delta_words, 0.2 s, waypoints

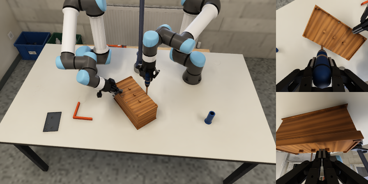R -117 1005 815, 64 73 25, -37 0 93, 2. L 63 886 823, -1 100 -1, -89 0 45, 34. Camera 1197, 0 78 63, 100 0 0

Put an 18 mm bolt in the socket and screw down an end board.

R right 32 down 1 away 4 tipaway 2 cw 1 tipright 5 close 2 L down 4 tipaway 0 close 10
